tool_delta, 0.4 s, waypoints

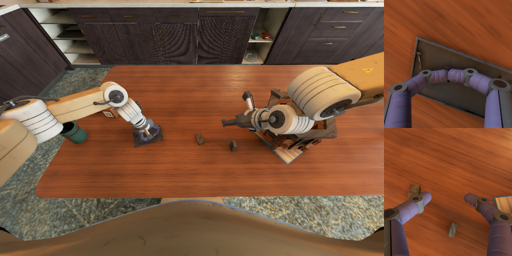R 159 402 324, -24 75 61, 92 -1 38, 48, tips 0 -33 146, 0 32 146. L -205 580 345, 12 99 10, -77 16 -62, 0, tips 0 7 130, 0 -6 130. Base. Head 0 55. Camera 583, 0 82 57, 100 0 0

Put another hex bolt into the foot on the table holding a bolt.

R500500500500500500501t500500500i500500500 L500500500500500500500t500503500i500498500 B500500500 E500500
